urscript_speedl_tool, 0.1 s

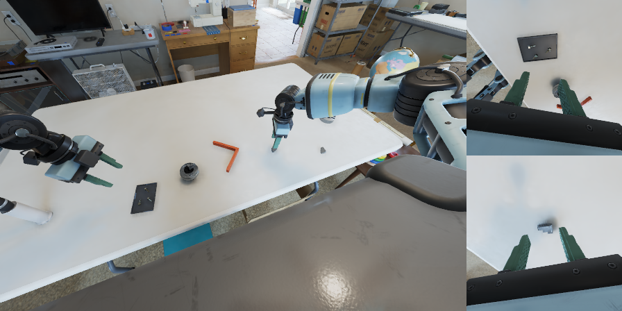R 186 513 468, 0 100 0, 6 0 100, 50. L -363 406 234, 25 96 9, 14 -13 98, 50. Base. Head -20 53. Camera 580, 0 80 60, 100 0 0

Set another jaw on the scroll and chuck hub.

speedl(in_tool([-0.005, 0.001, 0.015, 0.01, 0.01, 0.03]), a=5) # right
rq_move(139) # right
speedl(in_tool([0.000, 0.000, 0.000, 0.00, 0.00, 0.00]), a=5) # left
rq_move(140) # left
set_base([0.000, 0.000, 0.00])
set_head([0.00, 0.00])
